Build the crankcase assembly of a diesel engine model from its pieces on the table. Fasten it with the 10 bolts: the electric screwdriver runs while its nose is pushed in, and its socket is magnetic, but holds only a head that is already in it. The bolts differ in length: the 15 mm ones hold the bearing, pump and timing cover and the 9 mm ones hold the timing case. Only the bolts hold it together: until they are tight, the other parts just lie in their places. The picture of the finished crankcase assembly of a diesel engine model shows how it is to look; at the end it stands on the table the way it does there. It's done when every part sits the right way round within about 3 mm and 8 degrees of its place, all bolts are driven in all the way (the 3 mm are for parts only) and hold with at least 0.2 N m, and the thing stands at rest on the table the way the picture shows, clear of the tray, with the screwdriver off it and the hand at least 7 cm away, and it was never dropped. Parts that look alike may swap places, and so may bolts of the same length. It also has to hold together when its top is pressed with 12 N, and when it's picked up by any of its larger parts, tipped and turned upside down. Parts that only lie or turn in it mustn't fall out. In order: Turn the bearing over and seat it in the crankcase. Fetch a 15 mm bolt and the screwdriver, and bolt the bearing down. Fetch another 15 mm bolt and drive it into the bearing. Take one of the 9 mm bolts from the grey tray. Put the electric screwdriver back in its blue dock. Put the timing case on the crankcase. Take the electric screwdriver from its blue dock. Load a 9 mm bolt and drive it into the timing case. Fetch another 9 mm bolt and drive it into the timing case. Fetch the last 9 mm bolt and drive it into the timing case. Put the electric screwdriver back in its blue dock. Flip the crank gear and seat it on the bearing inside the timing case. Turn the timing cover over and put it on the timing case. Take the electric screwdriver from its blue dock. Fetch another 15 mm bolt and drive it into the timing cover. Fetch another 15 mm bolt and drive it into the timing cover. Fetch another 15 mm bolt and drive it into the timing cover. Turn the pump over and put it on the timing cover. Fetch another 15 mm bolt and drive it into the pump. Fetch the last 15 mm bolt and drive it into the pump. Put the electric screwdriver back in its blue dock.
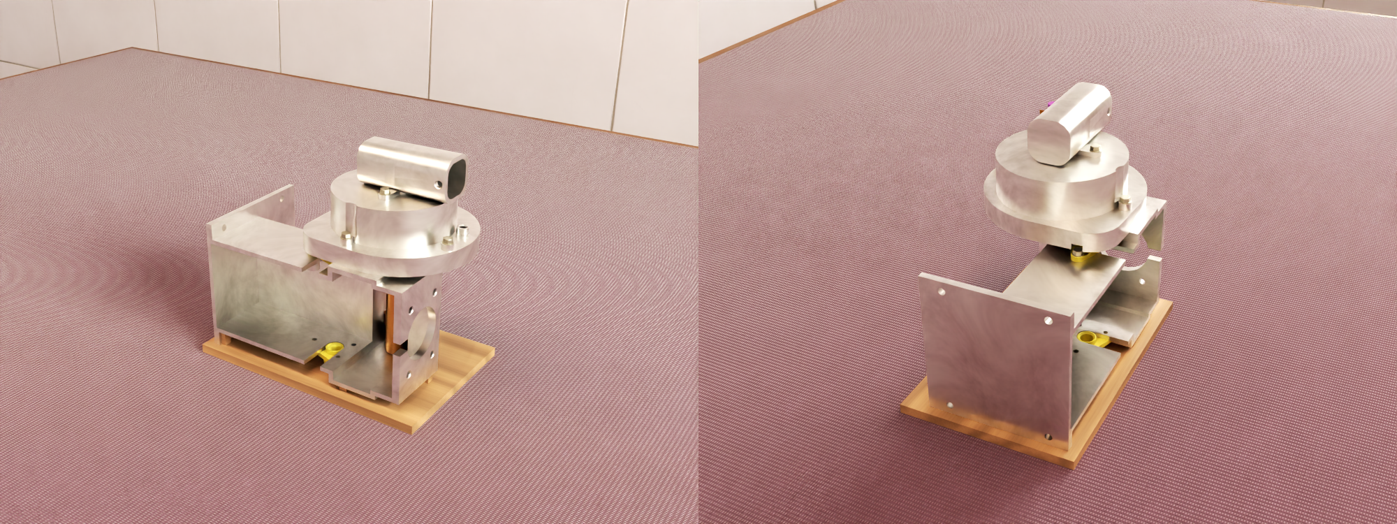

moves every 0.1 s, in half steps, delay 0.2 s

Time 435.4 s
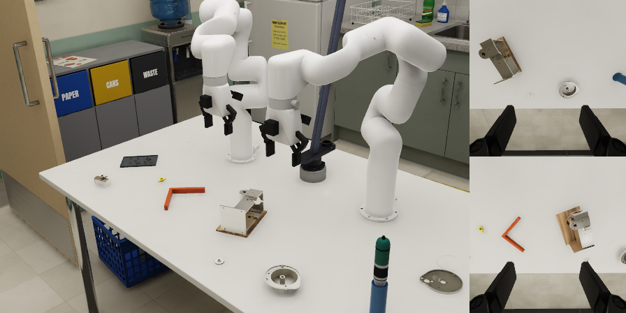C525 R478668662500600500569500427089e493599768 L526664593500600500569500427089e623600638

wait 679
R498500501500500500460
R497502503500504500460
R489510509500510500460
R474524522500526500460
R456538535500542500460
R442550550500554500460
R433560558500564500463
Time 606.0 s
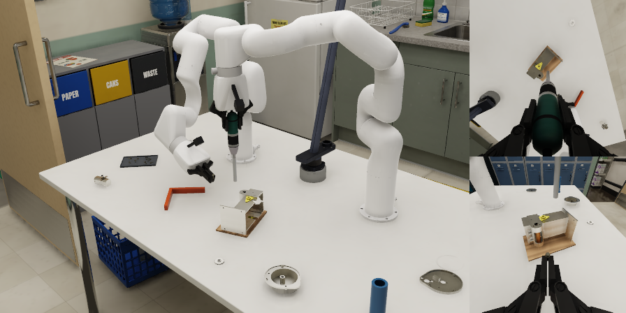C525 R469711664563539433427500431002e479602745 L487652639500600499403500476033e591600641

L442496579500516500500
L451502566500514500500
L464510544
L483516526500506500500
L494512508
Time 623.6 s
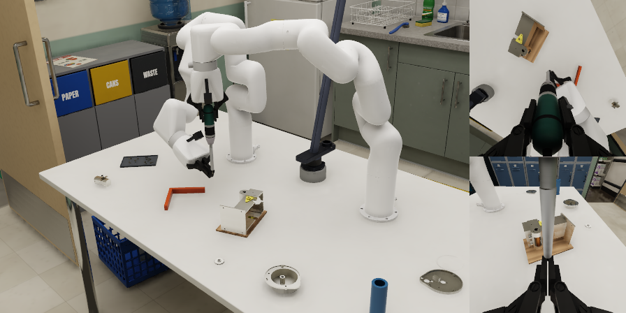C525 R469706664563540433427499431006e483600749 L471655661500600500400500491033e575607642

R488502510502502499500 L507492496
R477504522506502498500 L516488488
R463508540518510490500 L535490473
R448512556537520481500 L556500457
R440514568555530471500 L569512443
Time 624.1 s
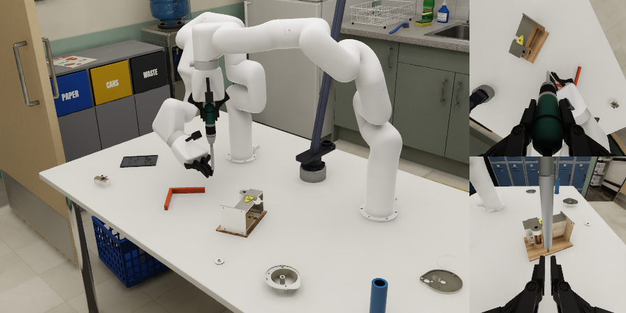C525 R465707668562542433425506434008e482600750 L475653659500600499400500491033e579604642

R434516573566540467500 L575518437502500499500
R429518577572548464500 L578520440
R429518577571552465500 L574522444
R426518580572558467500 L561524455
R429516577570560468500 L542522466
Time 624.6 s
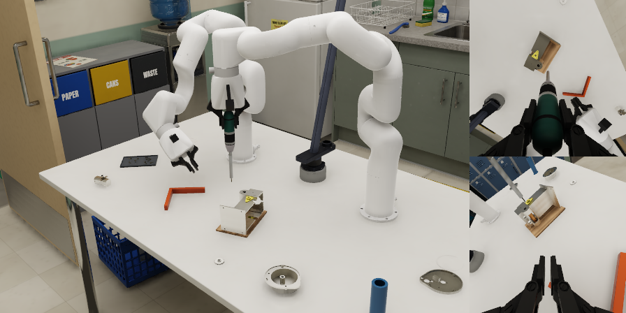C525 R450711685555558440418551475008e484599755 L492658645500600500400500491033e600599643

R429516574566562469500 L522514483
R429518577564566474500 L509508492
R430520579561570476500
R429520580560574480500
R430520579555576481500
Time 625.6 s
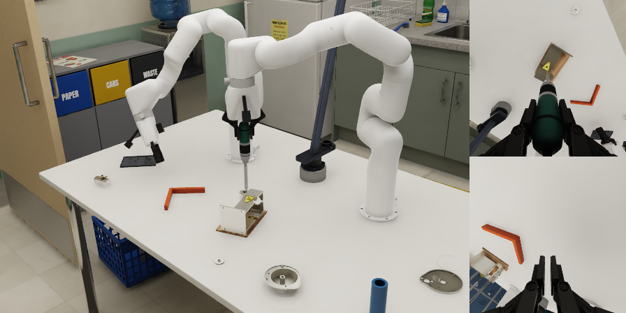C525 R413720727527591468510530595008e479600757 L500662639500600500400500491033e606598644

R430518579537588500500
R429516577535588504500
R432518574532586507500e470510478
R437520568526582509500
R448522553521566509500
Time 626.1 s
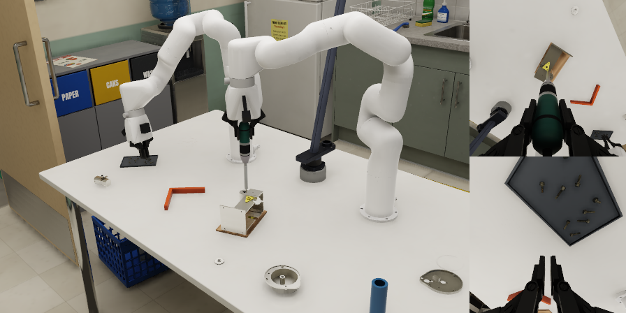C525 R393725750508599487582500557008e473602754 L500662639500600500400500491033e606598644

R465522536514542507500
R483518517507522505500
R494512505
R497506500501502502500
hold
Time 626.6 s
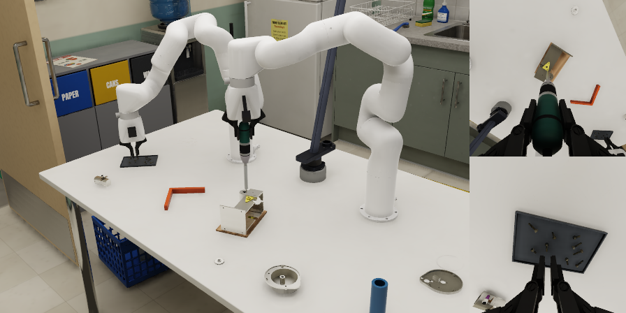C525 R385729759501600496597500524008e467605750 L500662639500600500400500491033e606598644

hold
hold
hold
hold
hold
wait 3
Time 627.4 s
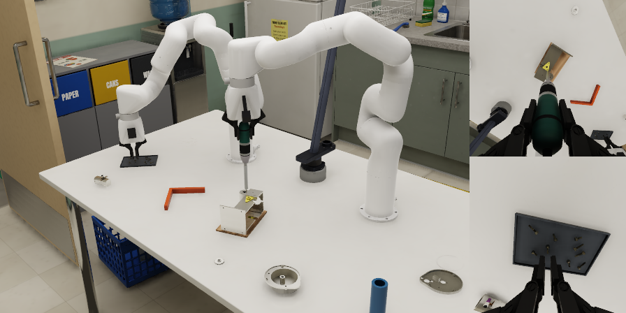C525 R385730759501600497597500524008e466605750 L500662639500600500400500491033e606598644

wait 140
R500502500 L501502502
R500504500 L501506502
R500510500 L501510502
R500518500 L500508500
R502522499 L502508499
R502520499 L502506499
R501516502 L500504500
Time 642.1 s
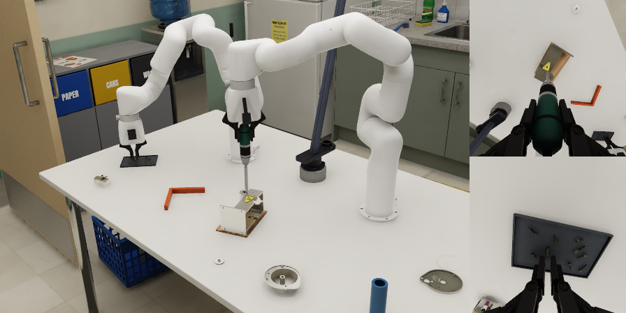C525 R385733758501600497597500524008e464606749 L500665639500600500400500491033e606598644

R501510502 L500502500
R500506500 L500502500
hold
L500500500
L500500500
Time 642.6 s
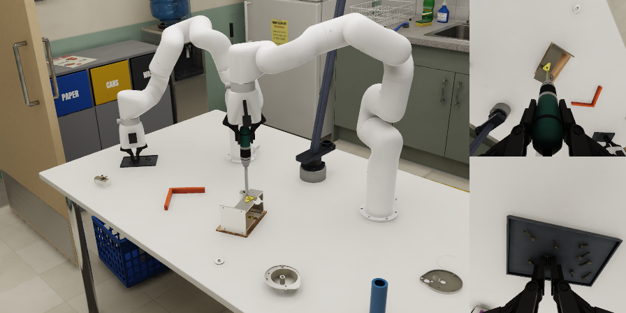C525 R385735758501600497597500524008e463607748 L500666639500600500400500491033e606598644

L500502500
L500502500
L500502500
hold
L500500500
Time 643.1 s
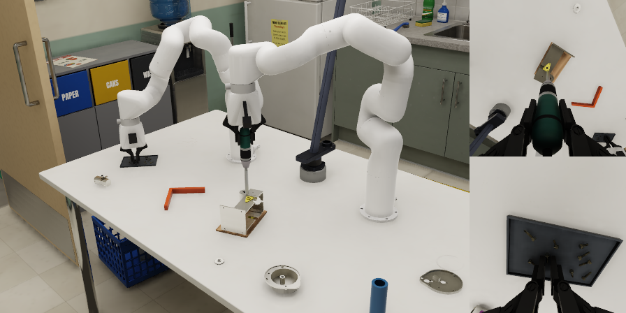C525 R385735758501600497597500524008e463607748 L500667639500600500400500491033e606598644

hold
hold
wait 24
R500502500500500500495
hold
hold
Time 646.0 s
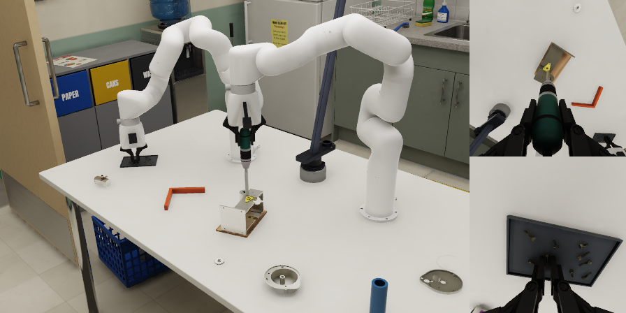C525 R385735758501600497597500524008e463607748 L500667639500600500400500491033e606598644

R502502499500500500494
R502496499
hold
R498502501
hold
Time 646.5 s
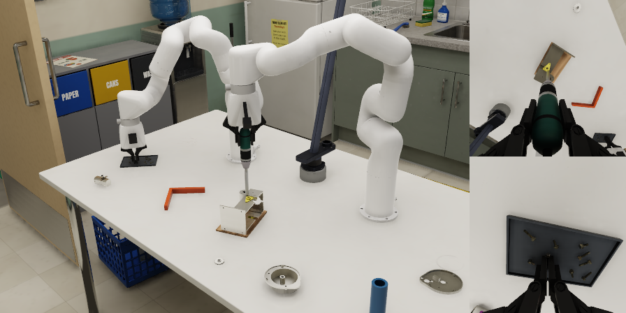C525 R385735758501600497597500524002e463607748 L500667639500600500400500491033e606598644

R500504500
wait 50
R500500500
R502494499499498498500 L500500500
R505482493496492498500 L500504500
R511470485493482498500 L500506500
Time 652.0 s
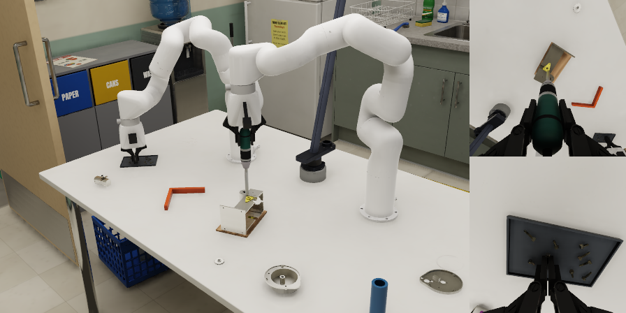C525 R385735758501600497597500524002e463607748 L500667639500600500400500491033e606598644

R529468467488462495500 L500506500
R545472448481442490500 L500504500
R557478435474426491500 L500508500
R565482428468418491500 L500510500
R571486423462414493500 L500510500
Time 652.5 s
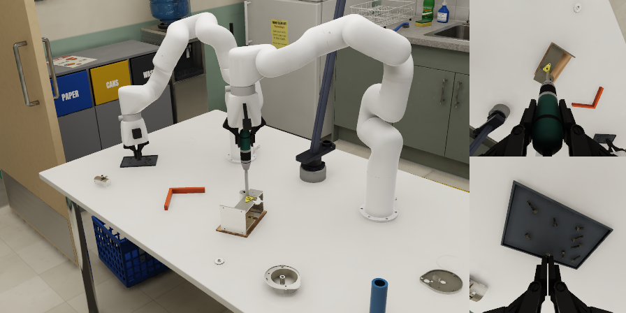C525 R392729750508599487584500554002e471603753 L500668639500600500400500491033e606598644

R568482423458414497500 L501510502
R569482424455418500500
R569482424452420502500
R572484422447420506500
R570484421444422511500
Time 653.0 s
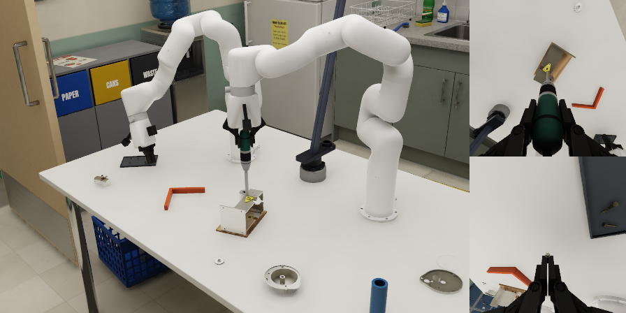C525 R410724730528590467525526593002e475601755 L500669639500600499400500491033e606598644

R570484421441426514500
R570482421438430517500
R571482423435434519500
R569484424432438522500
R568484426429442525500
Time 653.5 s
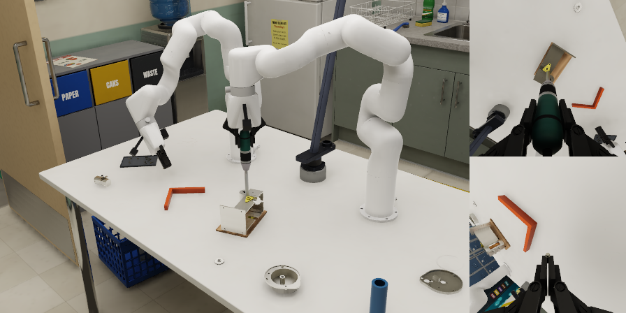C525 R428720710545574450460567563002e476601754 L500669639500600499400500491033e606598644

R567484424429446527500
R568482423425450530500
R569484424424454531500
R569482424421460534500
R570482421419464535500
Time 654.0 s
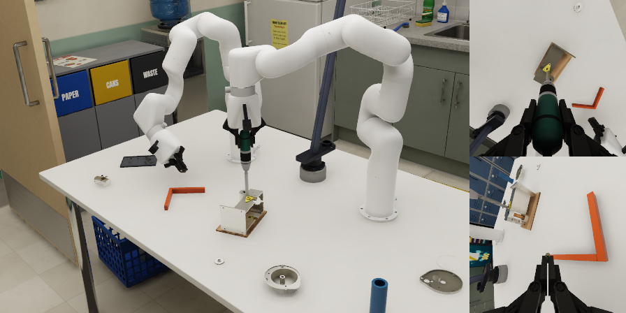C525 R445716690558551437428568488002e473602751 L500669639500600499400500491033e606598644

R567482424419470535500
R565486428425474533500
R556490439441482527500
R549496447458488518500
R535500461477496510500
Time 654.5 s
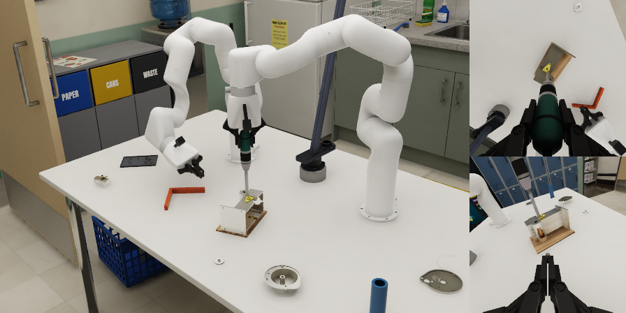C525 R464711670567523430426511433002e468606744 L500669639500600499400500491033e606598644

R524504476491500505500
R511502488
R506500495500500500500
hold
hold
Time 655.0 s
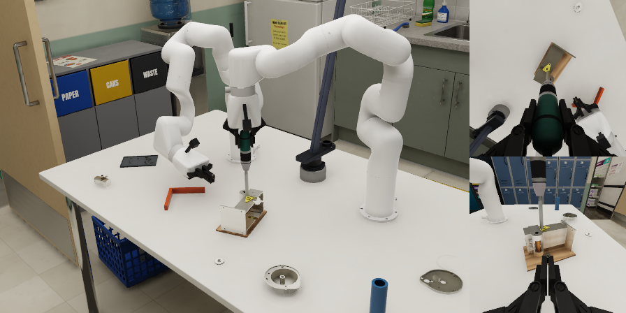C525 R469711664568519429427500431002e467607741 L500669639500600499400500491033e606598644

hold
hold
hold
hold
hold
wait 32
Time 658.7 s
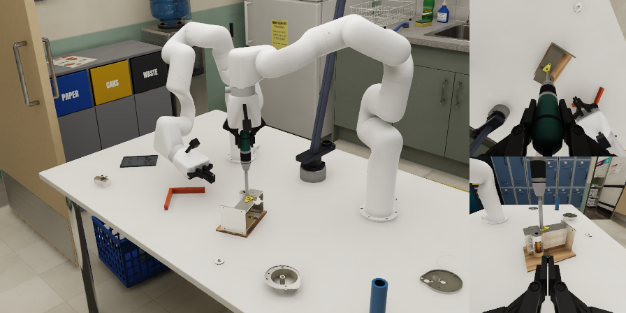C525 R469711664568519429427500431002e467607741 L500669639500600499400500491033e606598644

hold
hold
hold
hold
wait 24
L500508500
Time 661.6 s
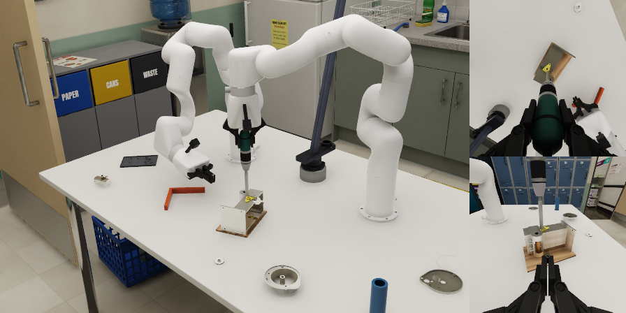C525 R469711664568519429427500431002e467607741 L500669639500600499400500491033e606598644

L500510500
hold
L502510499
hold
L503510500
L501510502
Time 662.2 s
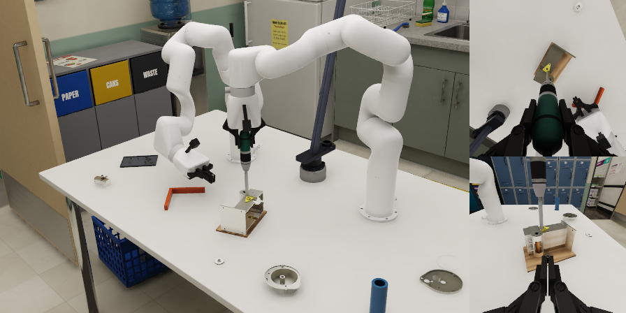C525 R469711664568519429427500431002e467607741 L500669639500600500400500491033e606598644

hold
hold
hold
hold
L500510500
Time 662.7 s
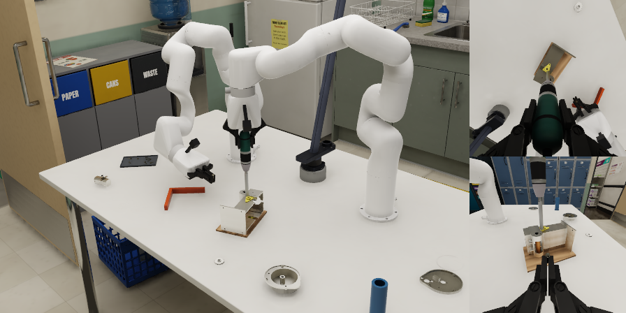C525 R469711664568519429427500431002e467607741 L500670639500600499400500491033e606598644

hold
hold
L501510502
hold
hold
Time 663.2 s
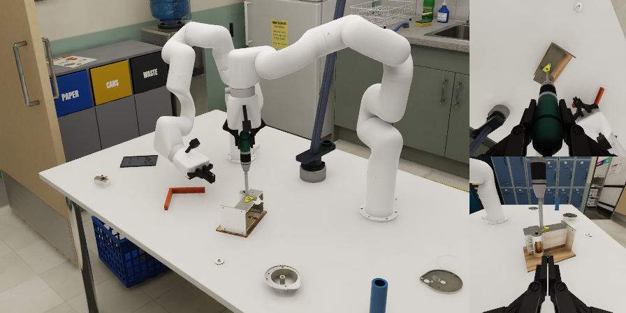C525 R469711664568519429427500431002e467607741 L500670639500600500400500491033e606598644

L502510499
hold
hold
L501510502
hold
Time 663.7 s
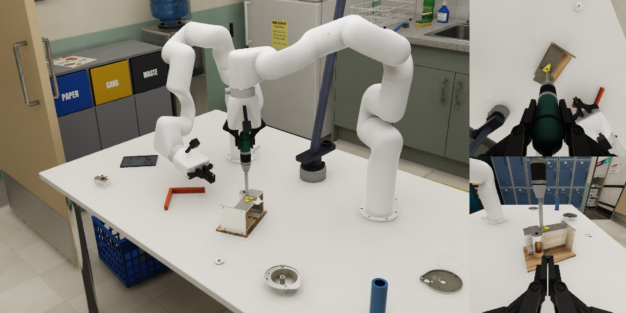C525 R469711664568519429427500431002e467607741 L500670639500600500400500491033e606598644

L501512502500500500500
hold
hold
hold
hold
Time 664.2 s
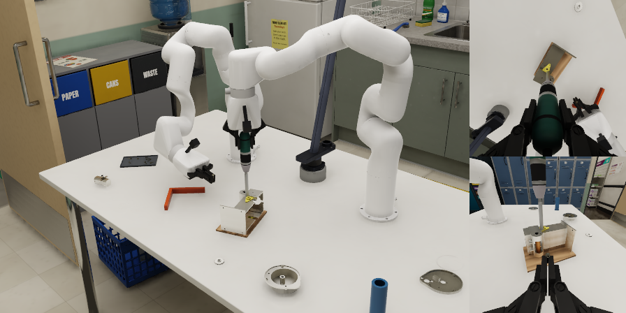C525 R469711664568519429427500431002e467607741 L500670639500600499400500491033e606598644

L502512499
hold
hold
hold
hold
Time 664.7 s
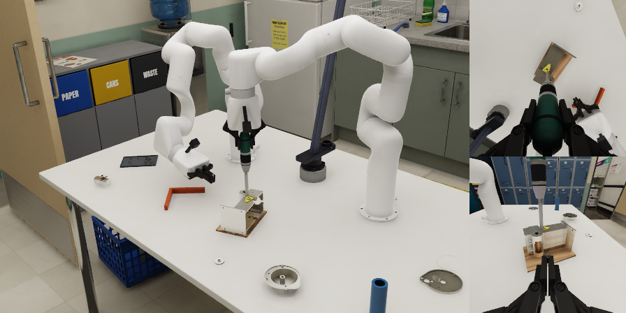C525 R469711664568519429427500431002e467607741 L500671639500600500400500491033e606598644

hold
hold
hold
hold
hold
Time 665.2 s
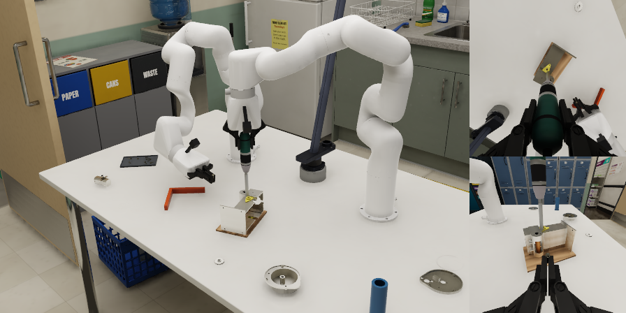C525 R469711664568519429427500431002e467607741 L500671639500600500400500491033e606598644

hold
L501506502
L501502502
L501500502500496500500
L503498500500490500500
L502498499502490499500
L500498500502492499500
hold
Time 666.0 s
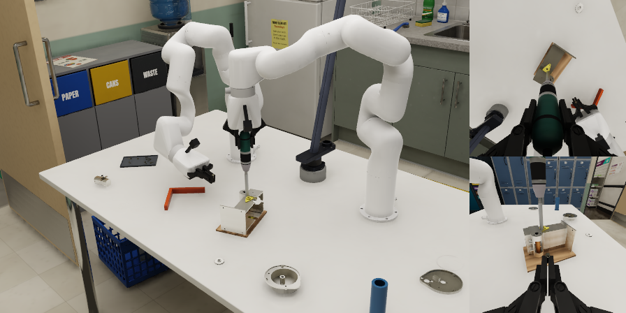C525 R469711664568519429427500431002e467607741 L500670639500600500401500486033e606598644

hold
hold
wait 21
L502498499
L502496499
hold
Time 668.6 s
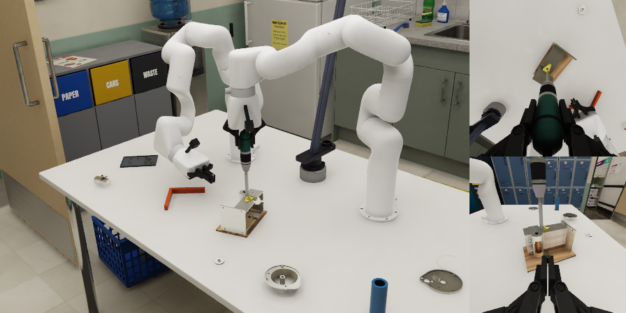C525 R469711664568519429427500431002e467607741 L500670639500600500401500484033e606598644

L500494500
L500492500
L499490498
L499490498
hold
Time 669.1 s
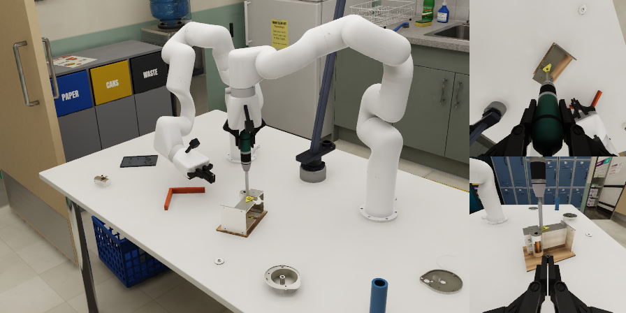C525 R469711664568519429427500431002e467607741 L500669639500600500401500484033e606598644

L500498500
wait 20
L500496500
L500490500
L500478500
L500468500
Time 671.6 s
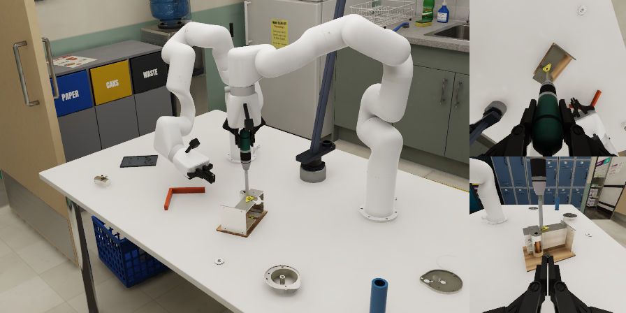C525 R469711664568519429427500431002e467607741 L500668639501600500401501484033e606598644

L500470500
L499480498
L500490500
L500494500
hold
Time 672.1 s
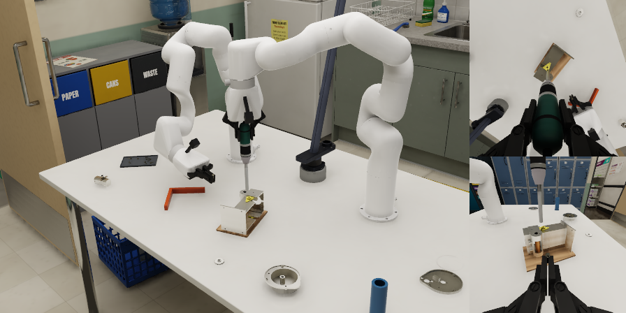C525 R469711664568519429427500431002e467607741 L500663639501600500401501484033e606598644

hold
hold
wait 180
L498498501
L495496504
L483490514
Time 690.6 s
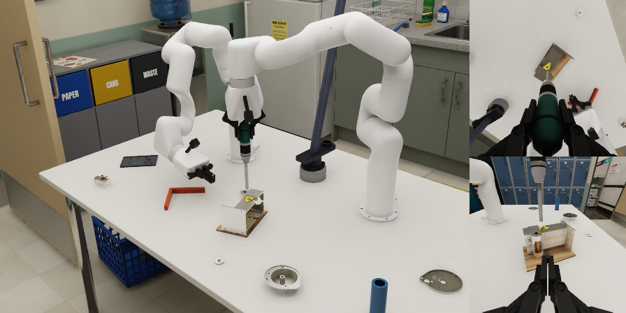C525 R469711664568519429427500431002e467607741 L500662639501600500401501484033e606598644

L468484527
L449478542
L434474552
L425470560
L423470561
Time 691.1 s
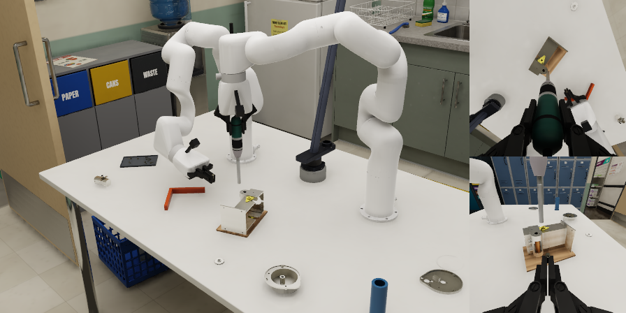C525 R469711664568519429427500431002e467607741 L488658648501600500401501484033e596599642

L429474556
L438484548
L455494536
L473506524
L488508508
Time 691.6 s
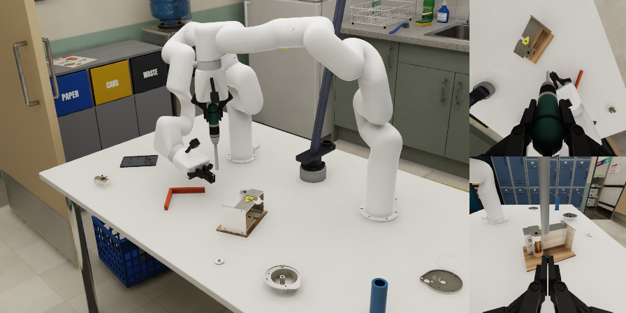C525 R469711664568519429427500431002e467607741 L473654661501600500401501484033e576606642

L494504502
hold
hold
L502498499
hold
hold
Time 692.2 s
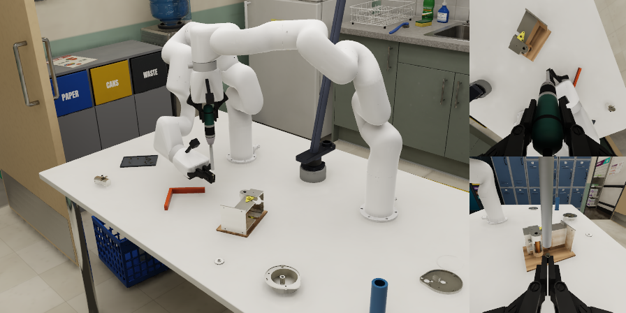C525 R469711664568519429427500431002e467607741 L471655662501600500401501484033e574607642

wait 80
R500498500
R500494500 L500498500500502500500
R500490500 L500498500500506500500
R500486500 L500498500500508500500
R501484502 L500498500500510500500
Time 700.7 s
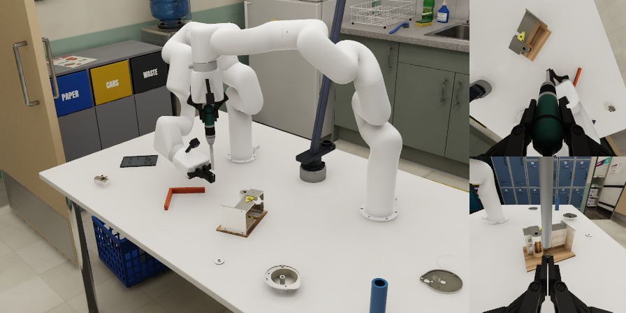C525 R469711664568519429427500431002e468606742 L472655662501600500401501485033e574607642

R501484502 L500498500500512500500
R501490502502500499500
R500492500
R497494500 L500496500500486500500
R499496498 L500496500498464501500
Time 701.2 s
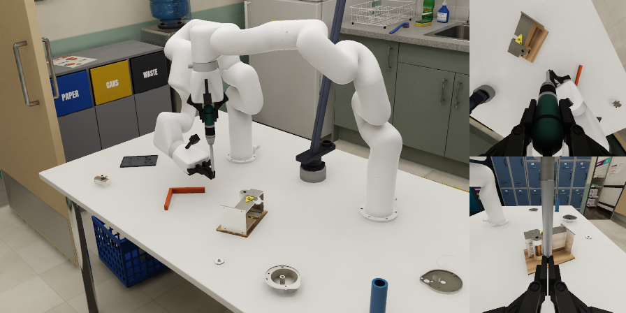C525 R470707664568519429427501431002e471605743 L472655661501600500400501493033e574607642

L500500500500450500500
L500500500500448500500
L500498500500466500500
L501496502500504500500
R501500502 L500498500500536500500
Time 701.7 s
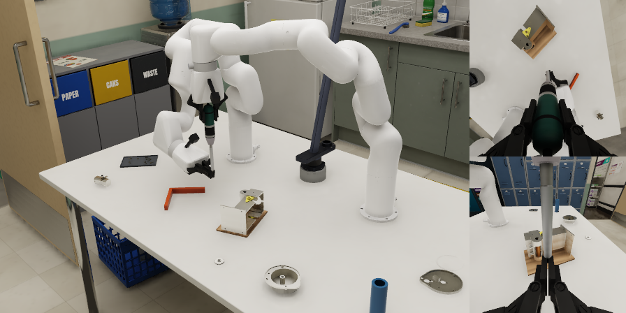C525 R469707664568519429427501431002e471605744 L471655661500600500409501459033e575607642

R498500501 L500498500500552500500
L500498500500544500500
R499500498 L500498500500518500500
L502498499500492500500
R502500499 L500498500500476500500
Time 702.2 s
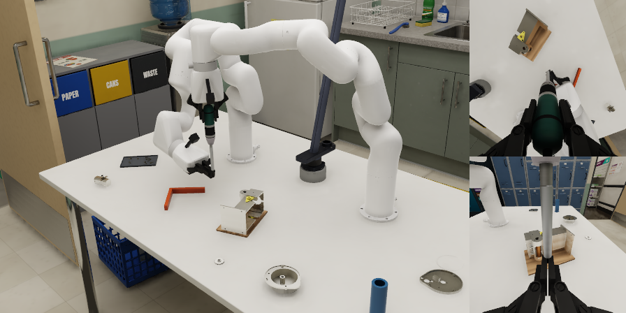C525 R469707664568519429427501431002e471605744 L471655662500600500401500488033e575607642

L500498500500472500500
L500498500502476499500
L500498500500486500500
R500498500 L501498502500494500500
hold
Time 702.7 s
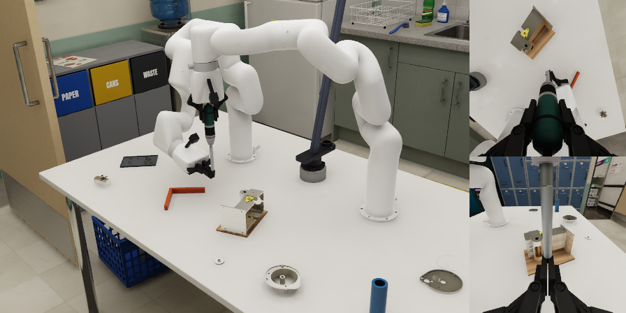C525 R470707664568519429427501431002e471605744 L472655661501600500405501469033e575607642

L500498500
hold
hold
hold
hold
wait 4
